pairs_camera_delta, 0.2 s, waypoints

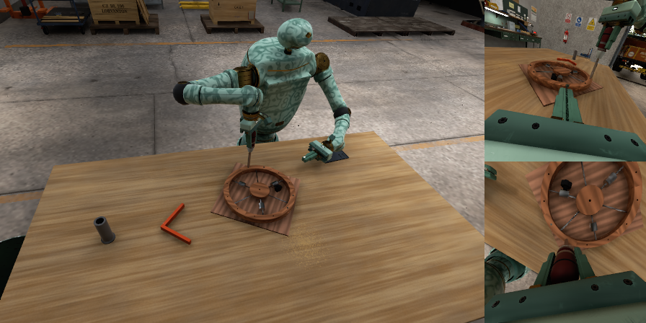R 40 -83 1127, 3 77 63, -47 57 -67, 35. L 295 -11 1229, -83 40 -39, -56 -58 59, 2. Base. Camera 1631, 6 -74 -66

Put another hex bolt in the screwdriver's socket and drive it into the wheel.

R: position x=+9 y=-9 z=-6 grip=-10 | L: position x=+0 y=+0 z=+0 rotation rx=+0.0 ry=+0.1 rz=+0.0 grip=-2
